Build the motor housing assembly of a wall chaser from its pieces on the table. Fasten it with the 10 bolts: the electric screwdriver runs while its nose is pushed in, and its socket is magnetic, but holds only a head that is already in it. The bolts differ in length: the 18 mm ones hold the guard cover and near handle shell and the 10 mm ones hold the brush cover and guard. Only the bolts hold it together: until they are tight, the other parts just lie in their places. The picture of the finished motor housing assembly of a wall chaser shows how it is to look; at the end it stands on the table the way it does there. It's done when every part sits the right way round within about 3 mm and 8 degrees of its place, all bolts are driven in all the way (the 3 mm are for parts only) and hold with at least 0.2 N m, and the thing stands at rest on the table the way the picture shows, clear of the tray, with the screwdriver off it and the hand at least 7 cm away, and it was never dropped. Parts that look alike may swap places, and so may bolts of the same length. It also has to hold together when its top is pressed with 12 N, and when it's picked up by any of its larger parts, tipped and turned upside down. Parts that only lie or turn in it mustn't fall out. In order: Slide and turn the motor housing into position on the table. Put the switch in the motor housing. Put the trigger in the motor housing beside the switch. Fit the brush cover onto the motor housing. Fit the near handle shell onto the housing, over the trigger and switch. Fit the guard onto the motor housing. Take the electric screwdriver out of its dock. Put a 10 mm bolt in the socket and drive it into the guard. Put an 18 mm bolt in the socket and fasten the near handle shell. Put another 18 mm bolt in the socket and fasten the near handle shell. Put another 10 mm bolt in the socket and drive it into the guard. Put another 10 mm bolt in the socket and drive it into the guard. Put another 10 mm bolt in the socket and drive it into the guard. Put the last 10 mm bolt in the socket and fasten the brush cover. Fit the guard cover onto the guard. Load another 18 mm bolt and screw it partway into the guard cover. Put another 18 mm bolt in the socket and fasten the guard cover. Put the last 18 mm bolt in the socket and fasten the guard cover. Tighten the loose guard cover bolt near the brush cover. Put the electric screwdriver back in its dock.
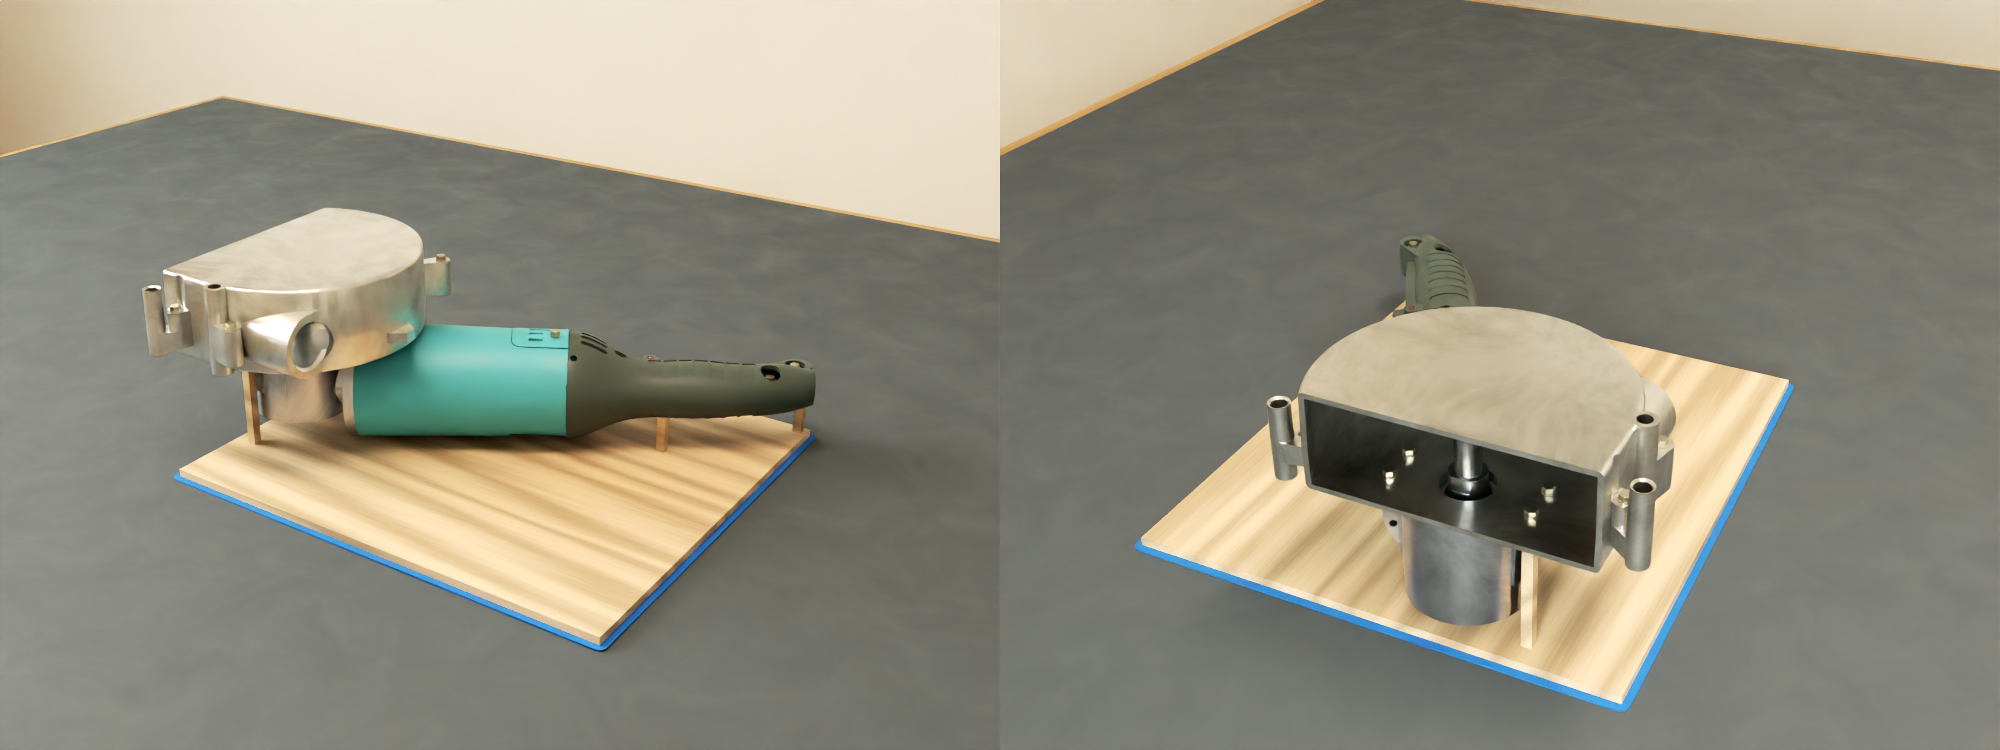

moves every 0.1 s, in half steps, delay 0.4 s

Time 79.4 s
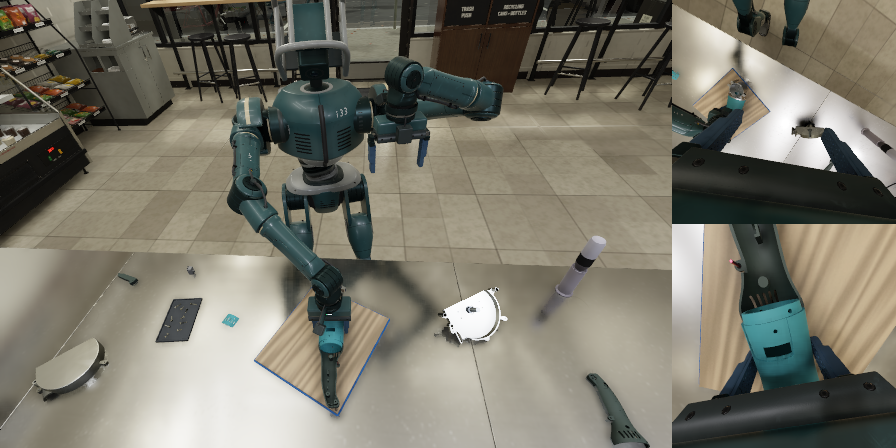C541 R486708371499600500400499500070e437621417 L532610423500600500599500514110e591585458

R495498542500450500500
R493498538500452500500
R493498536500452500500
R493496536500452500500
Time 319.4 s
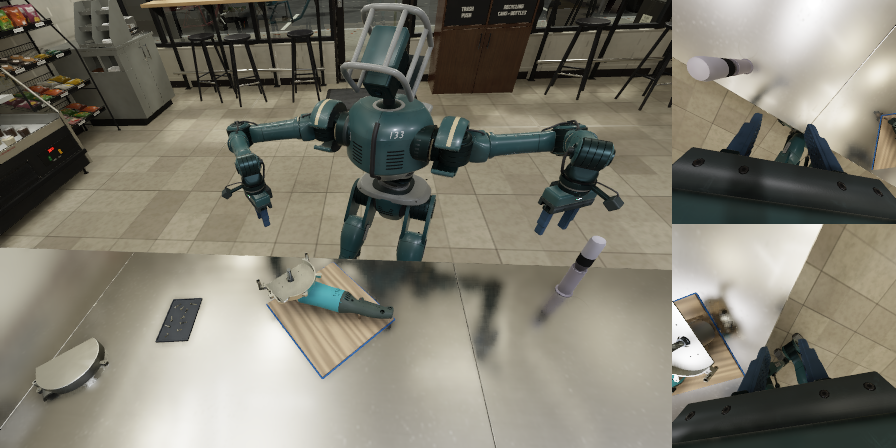C541 R431675454501600501445500584040e406631523 L633649402499600500404499473059e663620465

L570518499500500500500
L550526499500500500496
L534528498
L517530499
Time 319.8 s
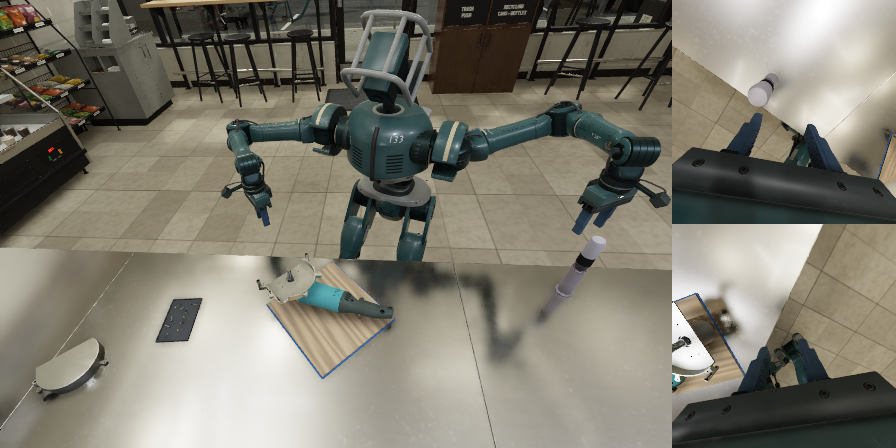C541 R431675454501600501445500584040e406630523 L655649402500600500406500467059e660609475

L506526499
L501520502
L500512500
L500506500
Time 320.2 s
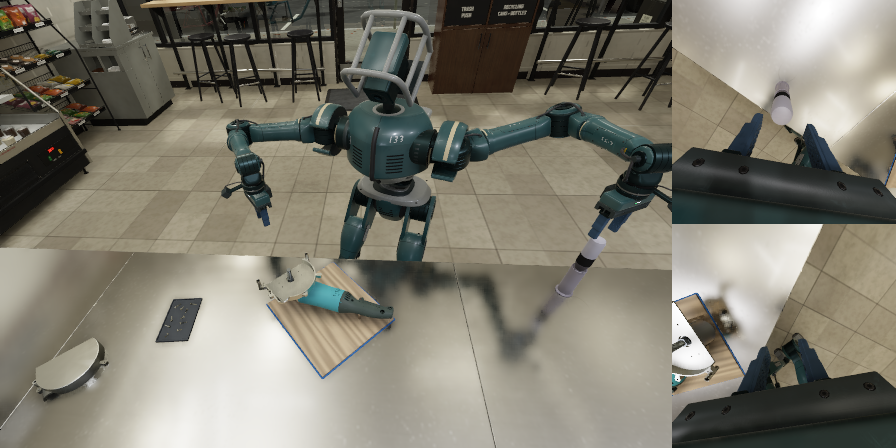C541 R431675454501600501445500584040e406630523 L665654401499600500406499467058e660610476

hold
hold
hold
hold
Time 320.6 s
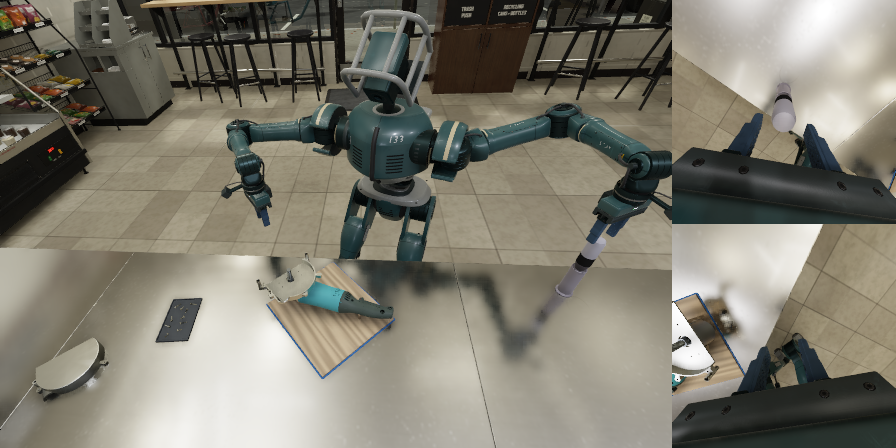C541 R431675454501600501445500584040e406630523 L665657402499600500406499467058e661610476

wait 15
L500504500
L500510500
L500520500
L500530500500498500500
L501536502
L500538500500498500500
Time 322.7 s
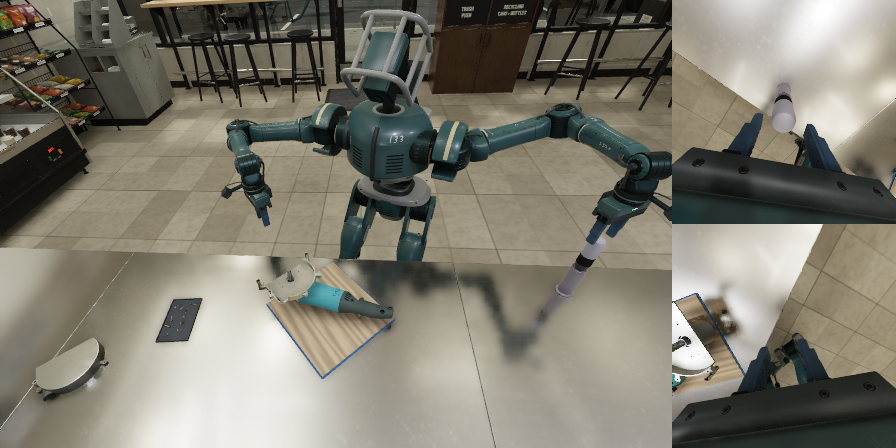C541 R431675454501600501445500584040e406630523 L665658401499600500406499467058e661610476

L500538500
L500538500500498500500
L500534500
L500528500
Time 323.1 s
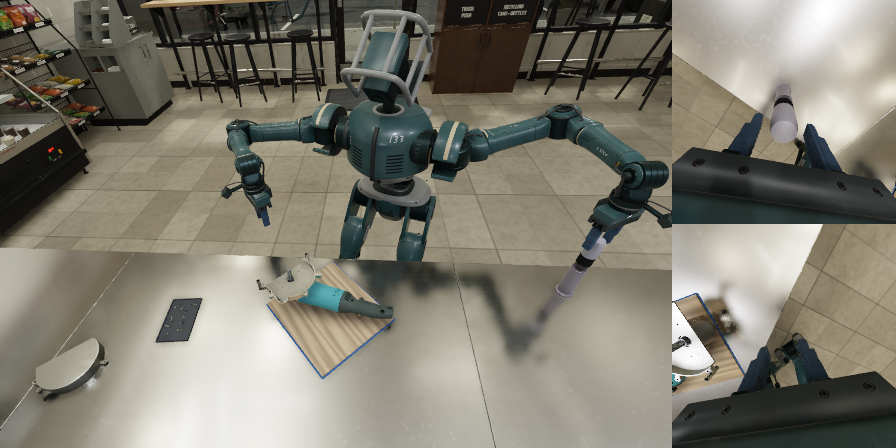C541 R431675454501600501445500584040e406630523 L665664402499600500406499466058e661611476

L500522500
L500514500
L500508500
hold
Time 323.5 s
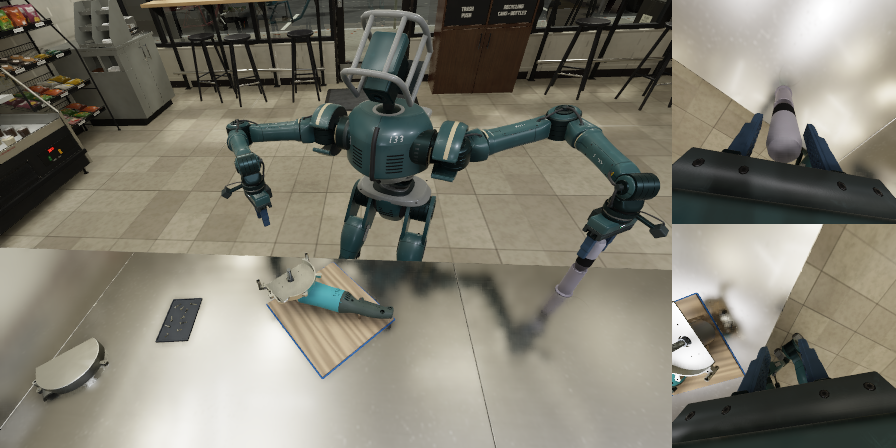C541 R431675454501600501445500584040e406630523 L665672402499600500406499465058e661612476

hold
L500500500500500500460
L500500500500500500460
L500500500500500500460
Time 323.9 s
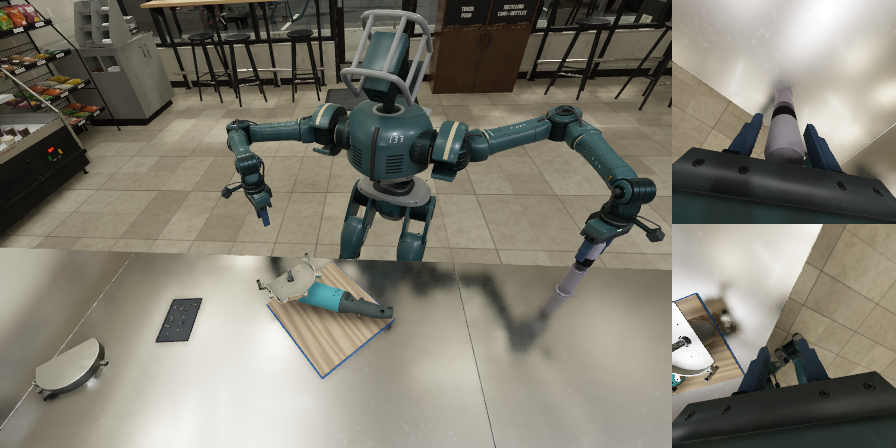C541 R431675454501600501445500584040e406630523 L665675402499600500406499465058e661612476

L500500500500500500460
L500500500500500500460
L500500500
hold
hold
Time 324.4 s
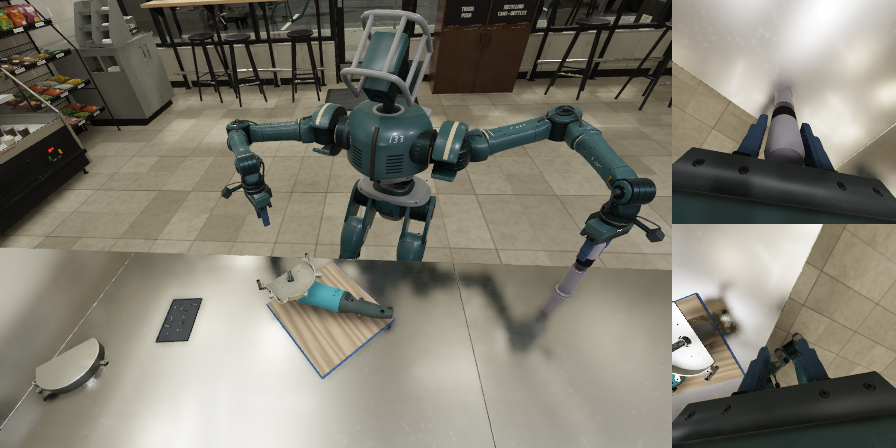C541 R431675454501600501445500584040e406630523 L665675402499600500406499465040e661612476

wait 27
L500496500
L500488500
L498476501e501502502
L498464501
L497454499
L500450500
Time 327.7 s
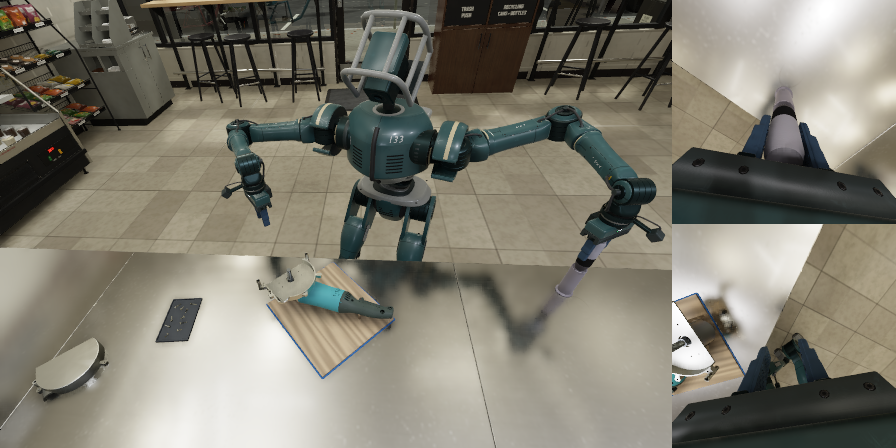C541 R431675453501600501445500584040e406630523 L666675402499600500406499465038e661612476

L502448499
L504450500
L502450499
L498448501e500496496
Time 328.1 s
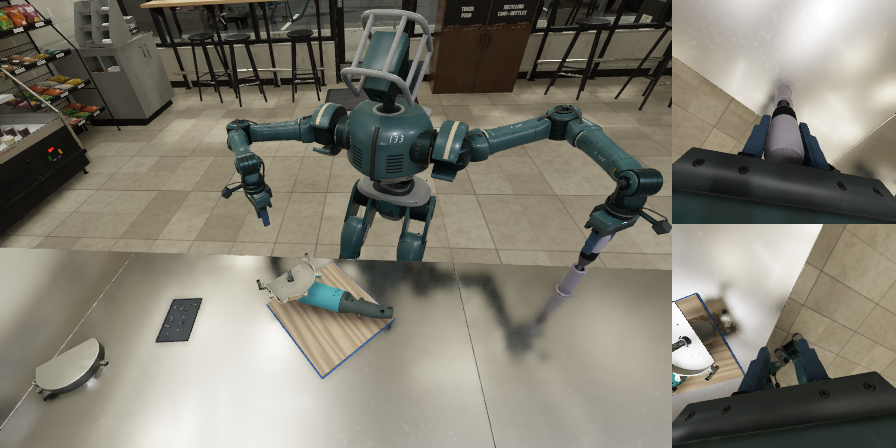C541 R431675453501600501445500584040e406629523 L665667401499600500406499465038e661612477

L498448501
L500448500e496482495
L494446501e489466496
L485442500e486458498
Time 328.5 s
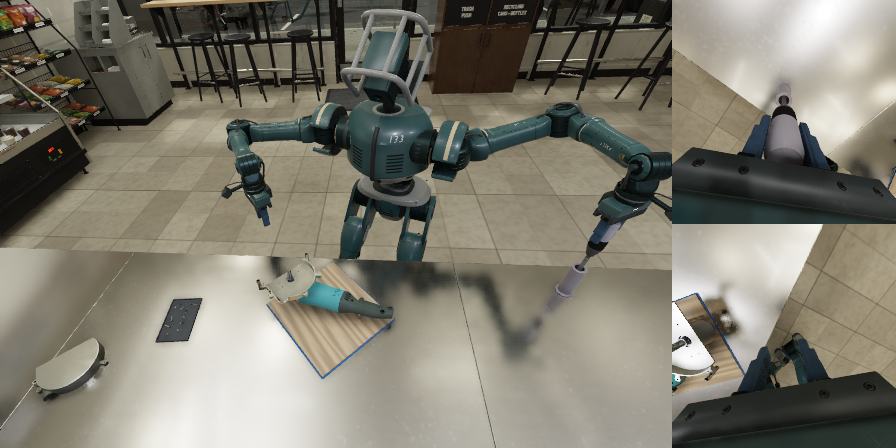C541 R431675453501600501445500584040e406629523 L666657401499600500406499465038e660609476

L465442496499504498500e482452495
L448444491500510500500
L426450488500516500500e486466484
L412460485500520500500e482460484
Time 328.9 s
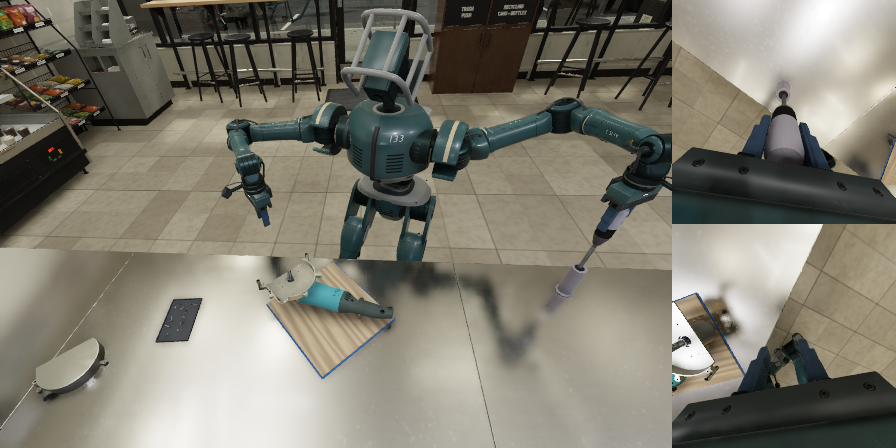C541 R431675454501600501445500584040e406629523 L665646401499600500406499465038e660606475

L398470485500524500500
L392476486500526500500
L390484486501526502500
L391490488499526503500
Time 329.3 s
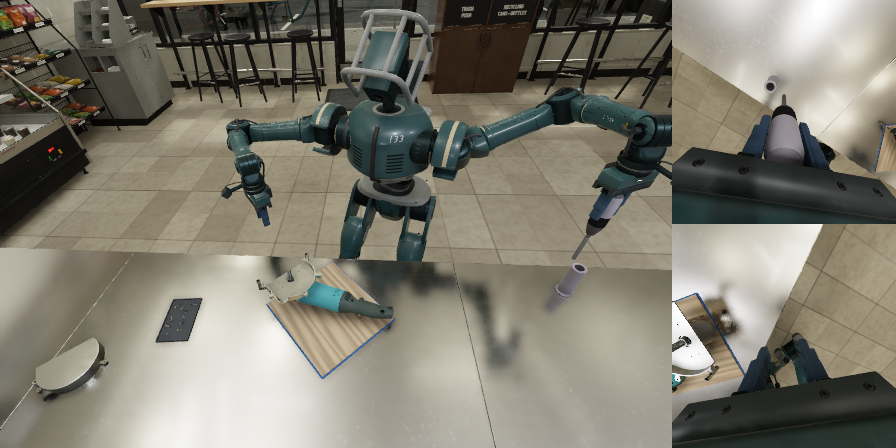C541 R431675453501600501445500584040e406629523 L652635399500600500404500473038e656598473

L392494490499526503500
L392494490500526500500
L389494487500526500500
L388496485499526503500
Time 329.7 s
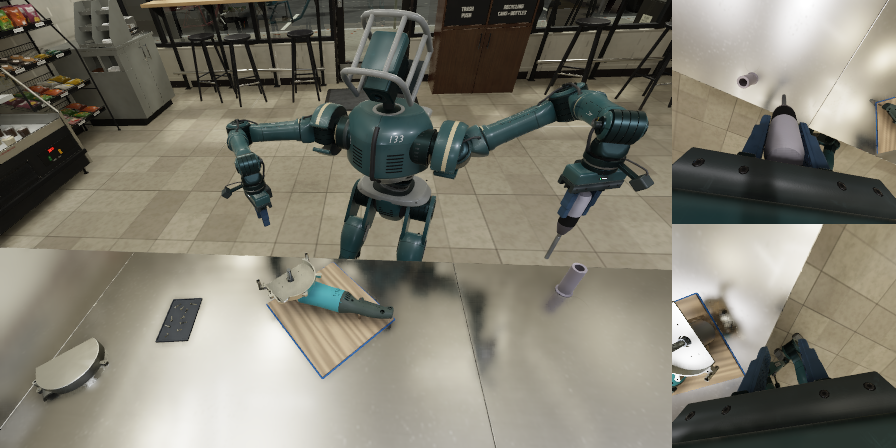C541 R431675454501600501445500584040e406629523 L630631396500600501400500491038e654593467

L390496485499526503500e458462447
L390498486500528500500
L388500485500528500500
L389502483499526503500e437466445
